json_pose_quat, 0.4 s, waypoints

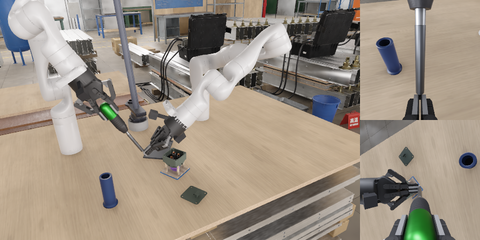R 408 -205 290, 14 48 -87, -23 -84 -49, 32. L 440 -92 134, -19 -73 -66, -97 25 0, 2. Camera 1184 -330 605, -82 39 -43, 45 89 -3
{"right": {"position": [0.408, -0.205, 0.290], "rotation": [0.253, -0.958, 0.128, -0.038], "gripper": 0.032}, "left": {"position": [0.440, -0.092, 0.134], "rotation": [0.327, 0.557, -0.720, 0.255], "gripper": 0.002}}

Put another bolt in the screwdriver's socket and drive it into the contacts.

{"right": {"position": [0.408, -0.205, 0.291], "rotation": [0.254, -0.958, 0.127, -0.039], "gripper": 0.000}, "left": {"position": [0.441, -0.093, 0.135], "gripper": 0.000}}
